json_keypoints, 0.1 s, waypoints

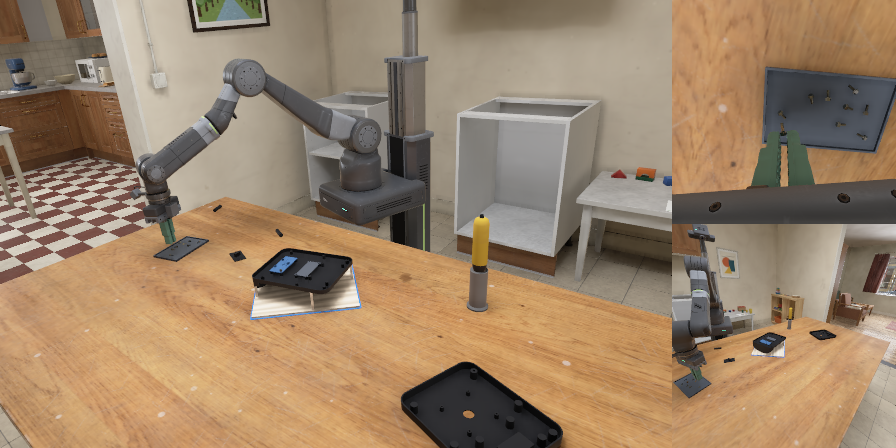R 717 -74 60, -1 6 -100, -75 -66 -3, 6. Base. Camera 930 1305 630, -46 -79 -40, -85 53 -8
{"arm": {"points": [719.0, -80.5, 179.5, 727.1, -65.1, 60.0, 707.6, -82.5, 59.3]}, "base": [0.0, 0.0, 0.000]}

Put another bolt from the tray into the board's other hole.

{"arm": {"points": [706.5, -59.5, 200.3, 705.0, -30.7, 83.2, 686.3, -45.8, 82.2]}, "base": [0.2, -0.8, 0.000]}
